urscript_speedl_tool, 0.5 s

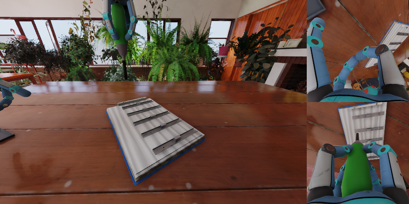R -92 -47 346, 0 100 2, 93 0 -36, 26, tips 0 -21 122, 20 0 122, 0 19 122, -21 0 122. L -359 118 219, 48 85 21, -11 -17 98, 0, tips 0 5 111, 75 0 122, 0 -6 111, -75 0 122. Base. Head -24 25. Camera 221, 0 42 91, 100 0 0

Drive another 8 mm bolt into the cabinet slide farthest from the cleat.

speedl(in_tool([-0.190, 0.008, -0.089, 0.00, 0.00, 0.00]), a=5) # right
rq_move(232) # right
set_thumb([0.000, 0.000, 0.000]) # right
set_index([0.000, 0.000, 0.000]) # right
set_middle([0.000, 0.000, 0.000]) # right
set_ring([0.000, -0.002, 0.000]) # right
speedl(in_tool([-0.110, -0.011, 0.024, -0.21, -0.60, -0.05]), a=5) # left
rq_move(254) # left
set_thumb([0.000, 0.000, 0.000]) # left
set_index([0.000, 0.000, 0.000]) # left
set_middle([0.000, 0.000, 0.000]) # left
set_ring([0.000, 0.000, 0.000]) # left
set_base([0.000, 0.000, 0.000])
set_head([0.00, 0.00])
